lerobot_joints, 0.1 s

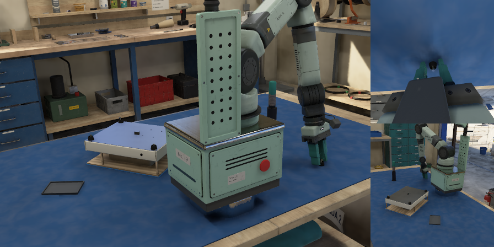R joints 70 56 -13 124 -49 1 -39, 5 -398 18, -20 -4 -98, 17 -98 0, 32. Camera -847 588 608, 82 -46 -34, -50 -86 -5
{"j1.pos": 69.9, "j2.pos": 56.0, "j3.pos": -13.4, "j4.pos": 124.3, "j5.pos": -48.8, "j6.pos": 1.3, "j7.pos": -38.6, "grip.pos": 34}

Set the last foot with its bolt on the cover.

{"j1.pos": 82.9, "j2.pos": 54.6, "j3.pos": -4.2, "j4.pos": 124.0, "j5.pos": -52.2, "j6.pos": 1.5, "j7.pos": -43.0, "grip.pos": 34}
